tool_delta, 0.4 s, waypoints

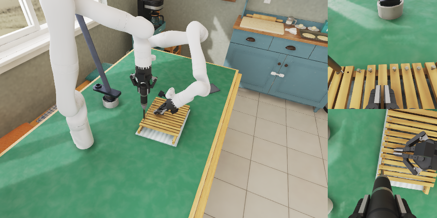R -68 621 820, 0 100 -1, 99 0 -17, 36. L 5 817 870, -69 70 17, 33 10 94, 4. Camera 889, 4 67 74, 100 -5 0

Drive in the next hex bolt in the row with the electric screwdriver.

R507500499500500500490 L496501504500499500503
